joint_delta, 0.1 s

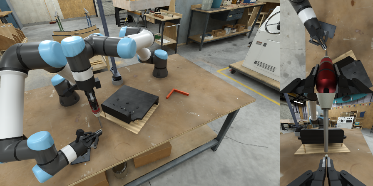R joints -18 40 90 58 49 12, 556 -270 87, -49 84 -22, 87 50 0, 2. L joints 45 48 30 79 90 -42, 538 -240 286, 0 0 -100, -100 -7 0, 37. Camera 1076 -218 724, -72 29 -63, 41 91 -5

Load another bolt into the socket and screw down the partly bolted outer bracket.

R501504497492498495501 L500500498498500500490
